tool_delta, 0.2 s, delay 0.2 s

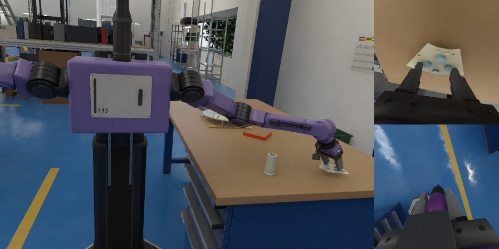R -479 239 534, 1 97 -26, -100 -1 -6, 37. L 680 474 1121, 52 82 25, -45 1 89, 57. Base. Camera 523, 2 29 96, 100 -8 0

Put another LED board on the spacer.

R500500499500500500463 L525469410506506508490 B500500500
